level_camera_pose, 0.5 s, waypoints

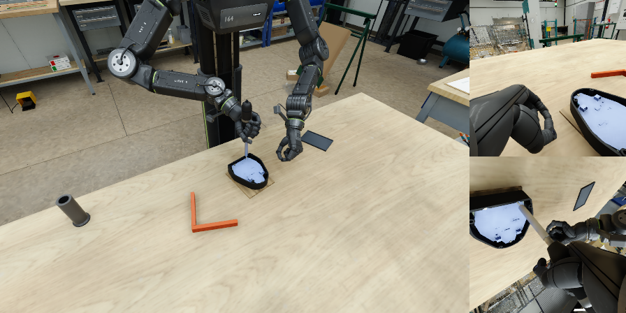R 47 453 538, 22 18 -96, 85 45 28, 0, tips 34 50 87, 17 29 61, 4 29 61, -8 26 59, -20 28 55. L 147 565 564, -54 81 -23, -38 0 92, 0, tips 14 -34 90, 16 -42 91, 6 -37 54, -8 -36 48, -18 -34 44. Base. Camera 617, -1 70 72, 100 1 0
R512613385522518404585545528000t500500500i500500500m500500500r500500500l500500500 L537641391446581477462500592000t500500500i500500500m500500500r500500500l500500500 B500500500

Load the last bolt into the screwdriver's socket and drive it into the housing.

R511613384522518404585545528000t494512494i500507482m500506482r500508479l502505483 Lt501496498i500502499m500500501r500501500 B500501500
